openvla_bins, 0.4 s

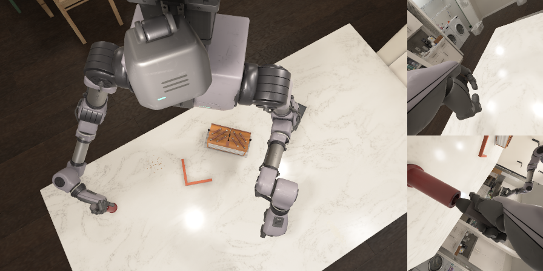R -429 350 1142, 17 98 -2, 97 -17 15, 0, tips 65 96 78, 20 33 77, 5 29 64, -10 28 59, -27 39 71. L 230 332 1036, 0 29 96, 15 -95 28, 1, tips 16 -35 108, 22 -58 109, 5 -44 74, -11 -40 66, -27 -38 59. Base. Camera 1358, 0 -29 -96

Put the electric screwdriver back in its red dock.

129 130 136 128 128 128 0 128 128 128 128 128 128 128 128 128 128 128 128 128 128 128 128 128 128 128 128 128 2 128 128 128 128 128 128 128 128 128 128 128 128 128 128 128 128 128 128
